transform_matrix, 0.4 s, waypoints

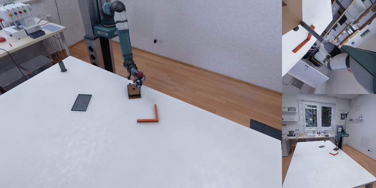R 607 -498 156, 23 -97 -1, 97 23 9, 0, tips 35 65 102, 20 40 65, 5 40 64. Base. Camera 942 -1101 780, -31 63 -71, 89 46 2
matrix: 0.087 0.969 0.231 0.607 0.029 0.229 -0.973 -0.498 -0.996 0.091 -0.008 0.156; gripper: 0.000; thumb: 0.035 0.065 0.102; index: 0.020 0.040 0.065; middle: 0.005 0.040 0.064
base: 0.000 0.000 0.000

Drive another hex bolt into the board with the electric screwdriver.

matrix: 0.084 0.968 0.235 0.607 0.009 0.235 -0.972 -0.497 -0.996 0.084 0.011 0.154; thumb: 0.034 0.066 0.102; index: 0.021 0.048 0.057; middle: 0.006 0.048 0.060
